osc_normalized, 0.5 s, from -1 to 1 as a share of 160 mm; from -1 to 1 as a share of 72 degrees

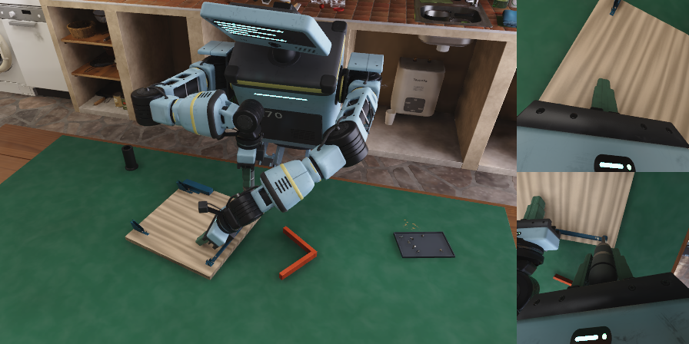R 430 -34 158, 1 -4 -100, -98 -17 0, 35. L 587 -130 29, 0 -67 -74, -100 0 0, 0. Base. Camera 1317 261 889, -76 -23 -60, -27 96 -1

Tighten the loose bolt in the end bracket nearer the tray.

[0.000, 0.000, 0.000, 0.000, 0.000, 0.000, 0.54, 0.000, 0.000, 0.000, 0.000, 0.000, 0.000, 0.99, 0.000, 0.000, 0.000]
